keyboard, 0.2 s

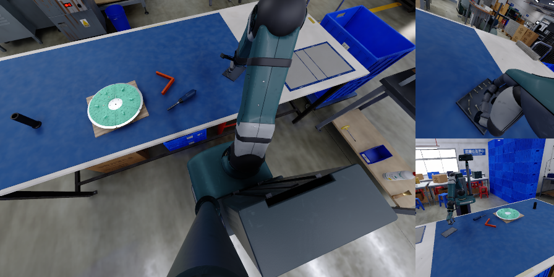R 139 635 696, -24 97 9, 39 1 92, 0, tips 18 37 102, 21 50 102, 6 44 71. Base. Camera 697, 0 93 36, 100 0 0

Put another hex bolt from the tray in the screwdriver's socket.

> d15 f18 w5 e3 j1 z5 thumb -1 -8 5 index -3 13 6 middle 0 0 4
